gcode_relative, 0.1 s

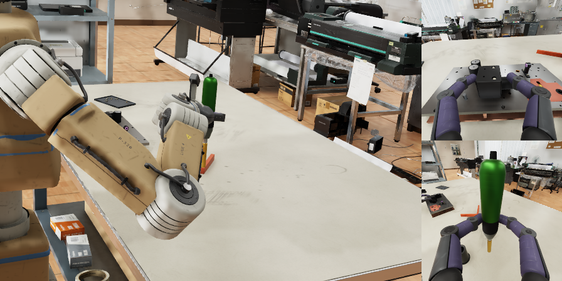R 474 -38 1048, 69 68 -25, 71 -71 1, 21, tips 0 -21 145, 0 16 145. L 412 634 843, 98 -4 -20, -4 -100 0, 55, tips 0 36 146, 0 -36 146. Base. Camera -159 -1250 1457, 45 83 -33, 89 -44 8

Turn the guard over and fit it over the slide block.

T1 G91 G1 X0.0 Y0.0 Z0.0 A0.0 B0.0 C0.0 S6.0
T1 M100 (thumb) 0.0 1.1 -0.6
T2 G91 G1 X0.4 Y-0.4 Z-0.2
